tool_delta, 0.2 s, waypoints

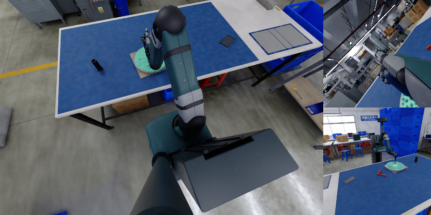R -158 511 709, -86 -6 51, 51 0 86, 0, tips 66 95 80, 22 45 78, 5 45 78. Base. Camera 733, 0 93 36, 100 0 0

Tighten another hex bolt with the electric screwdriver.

R496500500500500500500t498501500i500499494m500501494 B500500500
